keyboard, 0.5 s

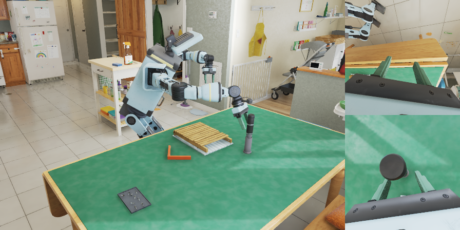R 422 637 1417, 36 89 -29, -61 0 -79, 66. L 325 623 2323, 3 94 -34, 96 6 26, 59. Base. Camera 804, 0 37 93, 100 0 0

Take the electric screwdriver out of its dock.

R> d19 f4 s14
